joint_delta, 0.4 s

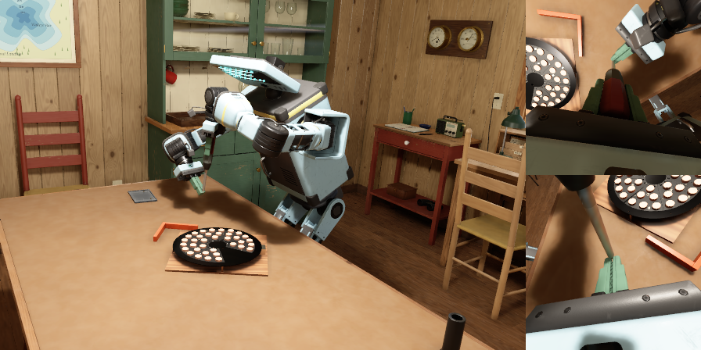R joints 82 31 -63 104 -86 67 -45, 438 6 111, -19 71 -68, 97 26 0, 2. L joints 122 25 -73 111 -82 97 43, 427 46 283, 4 -16 -99, -70 -71 8, 32. Torso joints 394. Base. Camera 1220 1587 719, -54 -79 -29, -84 54 6

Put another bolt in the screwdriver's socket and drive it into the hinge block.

R499500501501502499499498 L482498518503487510188468 B500500500
